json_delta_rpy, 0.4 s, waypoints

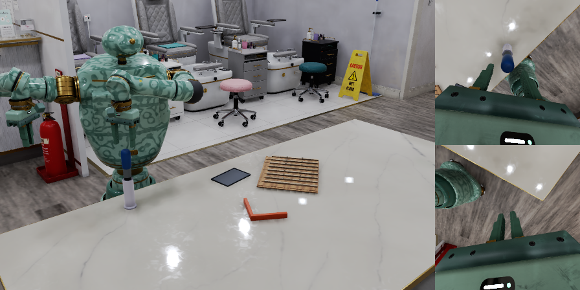R 463 -359 281, -1 0 -100, 87 -49 -1, 13. L 502 -44 259, 1 -1 -100, -65 -76 0, 58. Base. Camera 1942 -131 816, -89 26 -38, 29 96 0

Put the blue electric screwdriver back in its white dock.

{"right": {"position": {"x": -0.1, "y": 0.1, "z": 0.1}}, "left": {"position": {"x": -1.0, "y": -0.5, "z": 35.6}, "rotation": {"roll": 0.0, "pitch": 0.1, "yaw": 0.0}}}
